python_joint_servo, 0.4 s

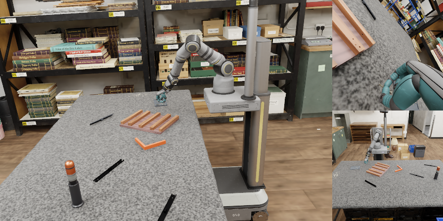R joints -22 45 -40 121 -30 -12 58, 471 -148 65, -5 -8 -100, 87 -50 -1, 0, tips 14 33 90, 16 44 91, 6 37 58. Torso joints 572. Base. Camera 408 1757 743, 2 -93 -36, -100 0 -6
arm.servo_j([-0.378, 0.787, -0.693, 2.104, -0.526, -0.209, 1.017])
arm.gripper.move(0.000)
arm.move_thumb(0.014, 0.033, 0.090)
arm.move_index(0.016, 0.044, 0.091)
arm.move_middle(0.006, 0.037, 0.058)
torso.move(0.572)
base.move(0.000, 0.000, 0.000)

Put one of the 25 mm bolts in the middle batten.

arm.servo_j([-0.069, 0.873, -0.539, 2.068, -0.612, -0.480, 1.045])
arm.move_thumb(0.015, 0.034, 0.089)
arm.move_index(0.016, 0.042, 0.091)
